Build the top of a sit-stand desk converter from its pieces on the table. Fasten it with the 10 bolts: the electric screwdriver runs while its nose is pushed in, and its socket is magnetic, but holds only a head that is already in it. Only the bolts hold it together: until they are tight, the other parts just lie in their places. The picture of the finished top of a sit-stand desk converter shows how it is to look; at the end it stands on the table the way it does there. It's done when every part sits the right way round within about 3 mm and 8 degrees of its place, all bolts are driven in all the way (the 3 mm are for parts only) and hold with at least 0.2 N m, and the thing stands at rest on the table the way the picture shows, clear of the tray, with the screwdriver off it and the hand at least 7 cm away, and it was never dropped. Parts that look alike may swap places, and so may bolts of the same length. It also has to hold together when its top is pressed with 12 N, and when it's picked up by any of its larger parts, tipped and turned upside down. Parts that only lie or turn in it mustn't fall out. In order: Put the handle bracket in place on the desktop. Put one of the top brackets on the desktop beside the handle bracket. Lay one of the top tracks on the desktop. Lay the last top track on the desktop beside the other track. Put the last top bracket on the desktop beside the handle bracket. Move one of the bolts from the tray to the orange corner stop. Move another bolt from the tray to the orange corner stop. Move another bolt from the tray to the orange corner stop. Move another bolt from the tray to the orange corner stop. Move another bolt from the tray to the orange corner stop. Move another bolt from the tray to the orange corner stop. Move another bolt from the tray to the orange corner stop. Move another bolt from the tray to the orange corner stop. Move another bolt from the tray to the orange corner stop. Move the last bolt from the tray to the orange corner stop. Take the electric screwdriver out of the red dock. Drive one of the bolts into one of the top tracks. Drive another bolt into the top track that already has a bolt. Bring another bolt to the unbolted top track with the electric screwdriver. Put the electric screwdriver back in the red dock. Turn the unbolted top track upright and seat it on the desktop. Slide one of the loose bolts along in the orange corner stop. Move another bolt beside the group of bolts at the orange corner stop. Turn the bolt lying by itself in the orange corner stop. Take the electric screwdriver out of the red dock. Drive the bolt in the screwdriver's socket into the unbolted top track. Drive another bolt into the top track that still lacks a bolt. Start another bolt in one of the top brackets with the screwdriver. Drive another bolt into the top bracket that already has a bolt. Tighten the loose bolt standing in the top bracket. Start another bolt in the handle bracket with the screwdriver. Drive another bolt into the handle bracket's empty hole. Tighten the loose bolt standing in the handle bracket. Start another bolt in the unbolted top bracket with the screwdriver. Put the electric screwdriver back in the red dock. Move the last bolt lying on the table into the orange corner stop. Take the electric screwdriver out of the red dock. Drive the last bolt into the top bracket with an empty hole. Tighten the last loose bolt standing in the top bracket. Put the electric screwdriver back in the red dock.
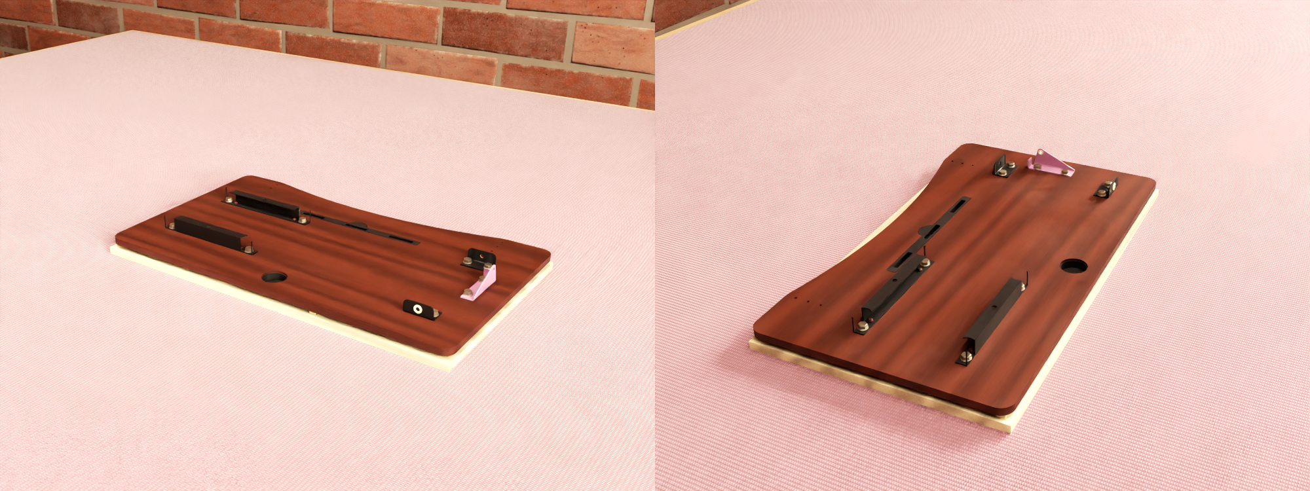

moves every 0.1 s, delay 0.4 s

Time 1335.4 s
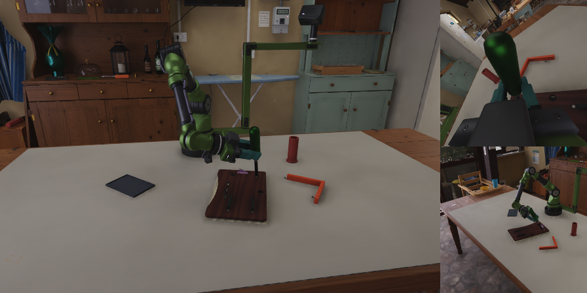C521 R531594475592529527514540410033e461521510

R504490521486499504500
R504492523485499504500
R504496522485500504500
R504499520486500504500
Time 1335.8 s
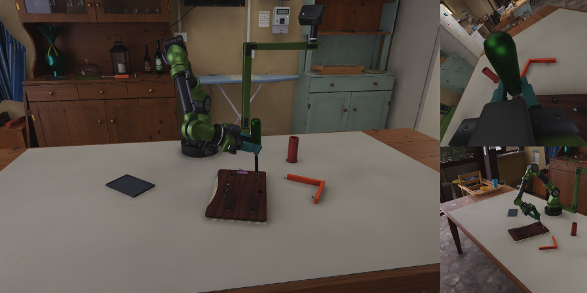C521 R532589480591535525514531406033e463515516

R503501517489500504500
R503502513492500503500
R502503508495500501500
R501503504498500500500
